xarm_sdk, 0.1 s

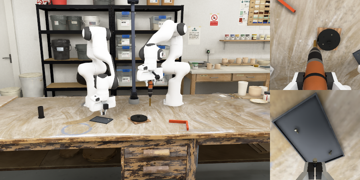R 439 -251 61, -3 -2 -100, -55 84 0, 2. L 434 93 272, 0 0 -100, 41 -91 0, 32. Camera 2013 -113 618, -97 6 -24, 6 100 0
right.set_servo_cartesian([438.9, -250.8, 61.2, 180.0, -2.0, -146.8])
right.set_gripper_position(20)
left.set_servo_cartesian([433.9, 93.2, 272.0, -179.8, -0.2, 24.1])
left.set_gripper_position(337)

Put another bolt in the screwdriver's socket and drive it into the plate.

right.set_servo_cartesian([441.2, -241.8, 63.2, 179.8, -3.5, -160.3])
right.set_gripper_position(0)
left.set_servo_cartesian([433.9, 93.2, 272.9, -179.9, -0.2, 24.1])
left.set_gripper_position(0)
